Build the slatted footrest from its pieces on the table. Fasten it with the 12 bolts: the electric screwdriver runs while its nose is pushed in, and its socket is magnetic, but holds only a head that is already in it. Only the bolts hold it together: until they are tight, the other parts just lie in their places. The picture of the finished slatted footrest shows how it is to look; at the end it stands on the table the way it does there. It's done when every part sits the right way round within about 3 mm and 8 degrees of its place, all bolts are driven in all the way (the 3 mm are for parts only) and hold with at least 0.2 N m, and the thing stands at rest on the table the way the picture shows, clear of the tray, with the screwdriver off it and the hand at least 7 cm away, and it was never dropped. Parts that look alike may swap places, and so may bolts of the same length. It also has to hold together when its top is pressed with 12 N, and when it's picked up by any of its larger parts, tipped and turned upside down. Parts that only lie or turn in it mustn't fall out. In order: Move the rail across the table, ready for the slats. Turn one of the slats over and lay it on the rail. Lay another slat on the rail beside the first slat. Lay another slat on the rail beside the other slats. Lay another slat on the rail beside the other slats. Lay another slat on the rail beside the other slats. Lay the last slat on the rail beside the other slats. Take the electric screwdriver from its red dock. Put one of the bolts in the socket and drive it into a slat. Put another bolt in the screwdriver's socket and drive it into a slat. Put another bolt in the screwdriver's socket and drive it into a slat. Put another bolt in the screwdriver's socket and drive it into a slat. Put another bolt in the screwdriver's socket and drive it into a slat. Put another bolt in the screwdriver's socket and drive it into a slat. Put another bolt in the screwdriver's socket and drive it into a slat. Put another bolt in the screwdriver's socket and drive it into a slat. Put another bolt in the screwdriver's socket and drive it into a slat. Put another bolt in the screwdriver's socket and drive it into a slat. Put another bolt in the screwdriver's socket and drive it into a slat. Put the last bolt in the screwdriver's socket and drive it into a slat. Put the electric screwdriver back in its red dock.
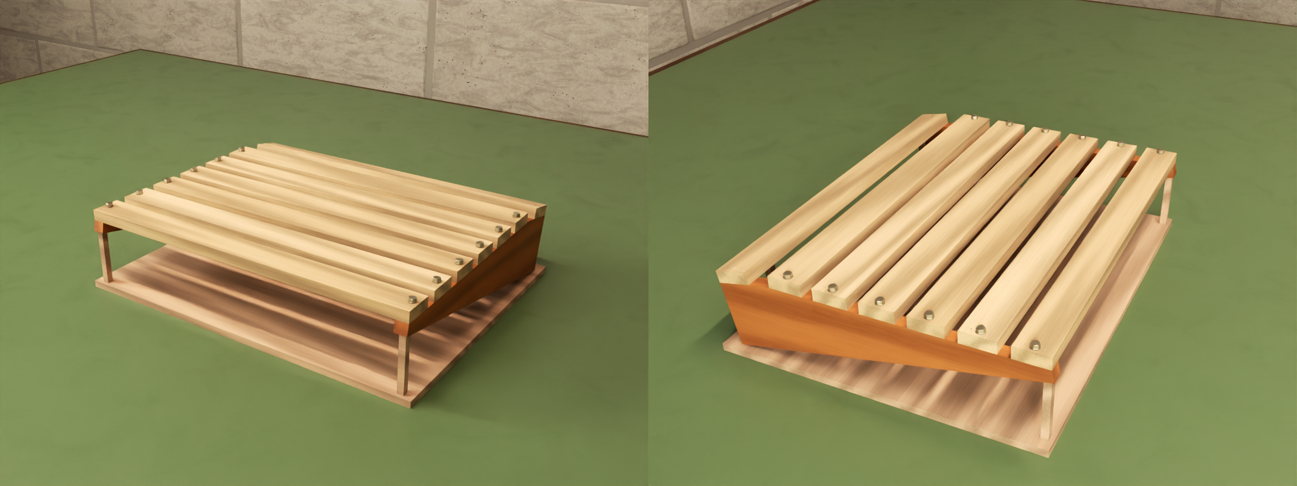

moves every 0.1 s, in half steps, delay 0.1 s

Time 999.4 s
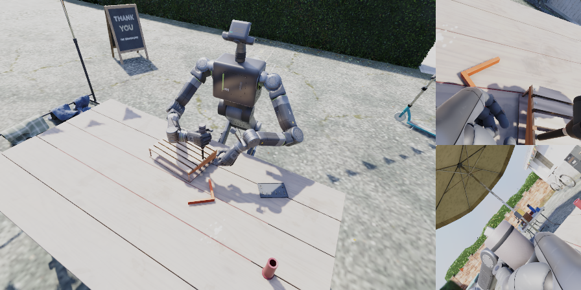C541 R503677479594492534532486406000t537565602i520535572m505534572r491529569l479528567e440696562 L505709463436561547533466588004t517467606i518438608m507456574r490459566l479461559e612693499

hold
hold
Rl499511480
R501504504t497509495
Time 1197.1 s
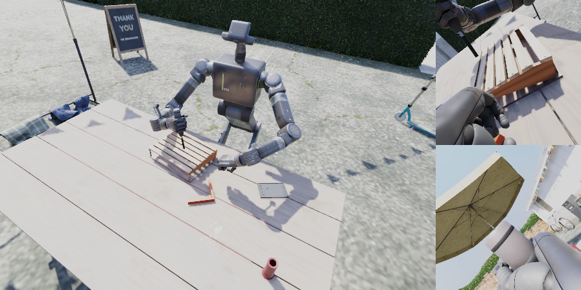C541 R475664488597478513506470405000t536565601i519535572m505533572r491529568l479528567e436703578 L519720455488599511585516449005t517468606i518439608m506457574r490459566l479461559e603679486

R599480436520502478500 L607514461491516494500
R598482438518502478500r498514484 L606514463491516494500
R590482444517502480500 L606514463491518494500e528472497
R576486451517502482500i503510483 L606516465491518494500
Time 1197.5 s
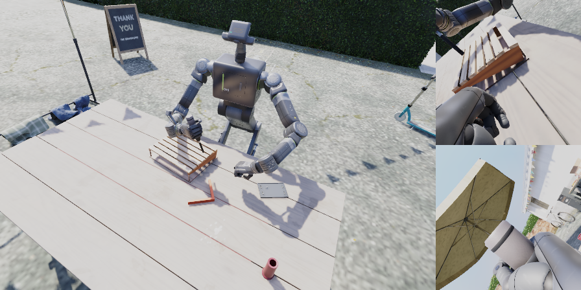C541 R494660474591461509502482402000t536565601i519535572m505533572r491529568l479528567e448706569 L541723447492599507579510439005t517468606i518439608m506457574r490459566l479461559e610676487

R556488465512500486500 L598512469493516494500
R537492476508500492500e526500480 L583508473493514494500
R519496488l500511480 L561504480495510495500
L540502489497506497500
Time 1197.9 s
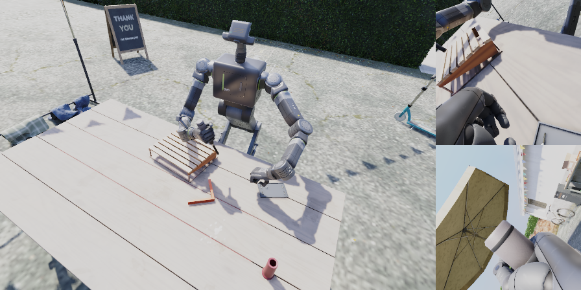C541 R506658466587450506501491400000t536565601i520535572m505533572r491529568l479528567e457706562 L561726440496600502572505431005t517468606i518439608m506457574r490459566l479461559e615672487

R499496504500502500500 L519498497
Rt498502500
R499496504t498500500
hold
